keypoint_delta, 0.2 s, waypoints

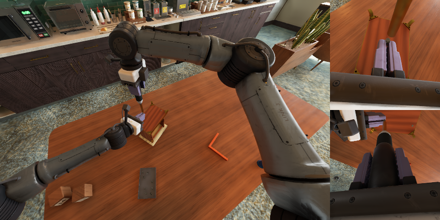R -108 307 329, -1 100 0, 28 0 96, 34. L -123 498 318, 45 38 81, 87 0 -48, 3. Base. Head -27 54. Camera 761, 0 81 59, 100 0 0

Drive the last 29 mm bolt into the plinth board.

R500502500509500534489500468 L501499500502501498494502502 B500500500 E500500
